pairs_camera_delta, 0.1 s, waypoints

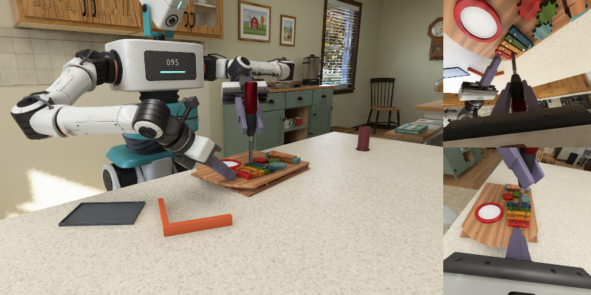R 20 69 716, 61 49 63, 64 17 -75, 0. L 78 -51 725, 9 76 -64, 100 -4 8, 29. Base. Camera 283, -2 -97 -25

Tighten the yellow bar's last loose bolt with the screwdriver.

R: position x=-1 y=+3 z=+1 rotation rx=-0.2 ry=-0.1 rz=+0.4 grip=+4 | L: position x=-12 y=-3 z=+12 rotation rx=+0.3 ry=-0.2 rz=+0.2 grip=-29 | base forward=+0 left=+0 turn_left=+0.0
